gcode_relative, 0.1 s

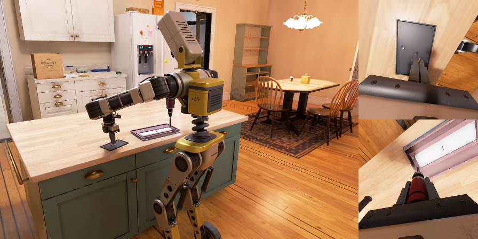R 417 -282 174, 0 0 -100, 50 87 0, 35. L 454 201 38, 0 -14 -99, -100 2 0, 2. Base. Camera -730 1027 620, 60 -74 -30, -77 -63 2

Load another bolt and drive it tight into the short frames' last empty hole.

T1 G91 G1 X0.2 Y-1.0 Z-0.5 A0.0 B0.0 C0.0 S0.0
T2 G91 G1 X2.4 Y-2.6 Z1.6 A-5.2 B0.0 C0.2 S0.3
